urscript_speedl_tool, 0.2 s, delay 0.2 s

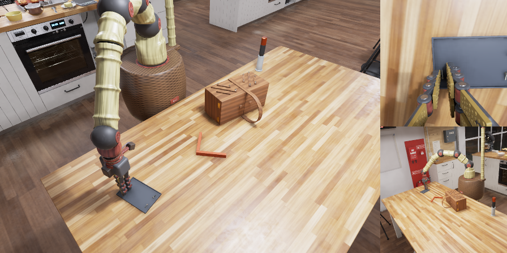R -273 802 543, 0 100 1, 85 1 -53, 11. Base. Camera 1587, -2 67 74, 100 2 0

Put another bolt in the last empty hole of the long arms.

speedl(in_tool([0.002, 0.007, 0.000, 0.00, 0.00, 0.00]), a=5)
rq_move(234)
set_base([0.000, 0.000, 0.00])
